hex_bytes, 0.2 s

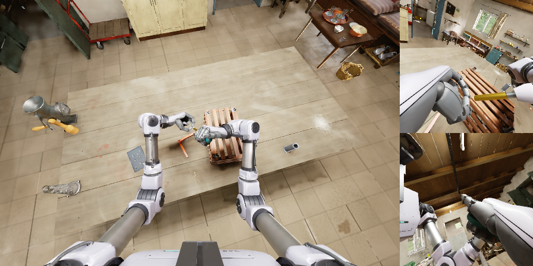R -3 484 120, -59 6 -80, -63 -65 42, 0, tips 65 97 79, 21 36 76, 5 33 70, -11 32 67, -28 44 74. L -35 631 273, 74 54 -40, -41 -10 -91, 0, tips 15 -40 108, 21 -52 109, 5 -44 68, -12 -41 60, -27 -39 55. Base. Head 0 69. Camera 869, 0 93 36, 100 0 0

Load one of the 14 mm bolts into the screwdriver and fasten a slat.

800800800800800800FED800800800800800800800800800800800800800800800800800800800800800FFF800800800800800800800800800800800800800800800800800800800800
